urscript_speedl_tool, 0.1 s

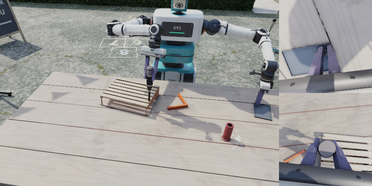R 57 635 1092, -14 94 -32, -92 1 40, 36. L 751 853 1155, 0 100 0, 39 0 92, 11. Base. Camera 875, 0 56 83, 100 0 0

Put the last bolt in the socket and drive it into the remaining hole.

speedl(in_tool([-0.002, 0.000, 0.004, 0.00, 0.00, 0.00]), a=5) # right
rq_move(215) # right
speedl(in_tool([-0.001, -0.013, 0.004, 0.00, 0.00, 0.00]), a=5) # left
rq_move(232) # left
set_base([0.000, 0.000, 0.00])
